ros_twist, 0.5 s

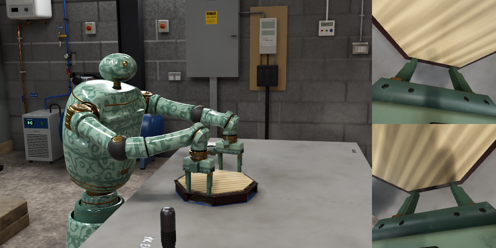R 657 -212 815, 0 -3 -100, 100 0 0, 74. L 657 88 814, 0 3 -100, -100 0 0, 75. Base. Camera 1374 -1616 1373, -47 86 -19, 88 47 -2

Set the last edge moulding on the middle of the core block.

right_twist: {linear: {x: -0.001, y: -0.005, z: -0.003}, angular: {x: 0.00, y: 0.00, z: 0.00}}
right_gripper: {position: 0.074}
left_twist: {linear: {x: 0.002, y: 0.007, z: -0.004}, angular: {x: 0.00, y: 0.00, z: 0.00}}
left_gripper: {position: 0.074}
cmd_vel: {linear: {x: 0.000, y: 0.000}, angular: {z: 0.000}}
